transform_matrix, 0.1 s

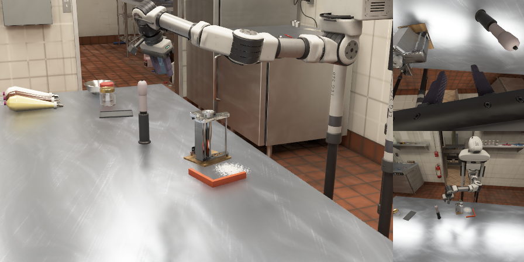R 744 -282 295, -33 -24 -91, 46 -89 6, 47. Base. Camera 1286 1445 648, -34 -89 -30, -93 36 -1
matrix: 0.824 0.459 -0.334 0.744 0.398 -0.886 -0.237 -0.282 -0.405 0.063 -0.912 0.295; gripper: 0.047
base: 0.000 0.000 0.000

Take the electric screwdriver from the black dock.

matrix: 0.897 0.409 -0.166 0.760 0.391 -0.911 -0.130 -0.330 -0.204 0.052 -0.978 0.293; gripper: 0.052
